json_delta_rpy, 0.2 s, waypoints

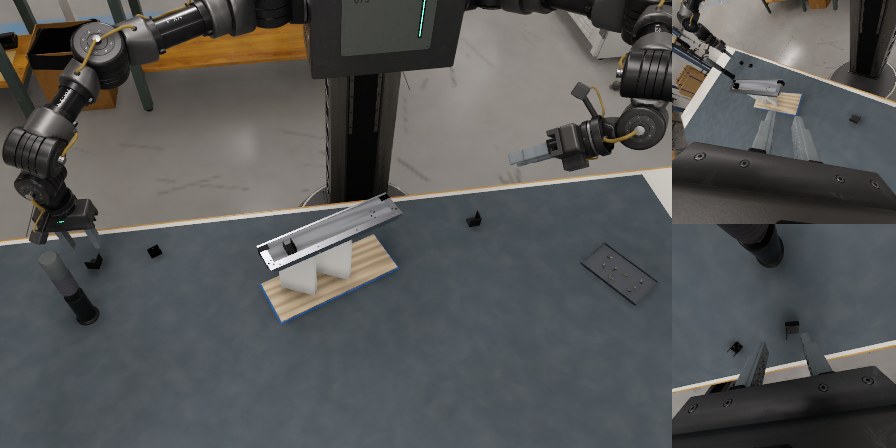R 426 -728 102, 1 4 -100, -8 -100 -4, 46. L 557 160 362, -34 -71 -61, -37 70 -61, 24. Base. Camera 1233 -294 1099, -61 10 -78, 15 99 1

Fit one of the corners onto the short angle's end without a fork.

{"right": {"position": {"x": -3.3, "y": -14.9, "z": -13.6}, "rotation": {"roll": -2.2, "pitch": 0.2, "yaw": -5.7}}, "left": {"position": {"x": 0.1, "y": 0.4, "z": -0.2}}}
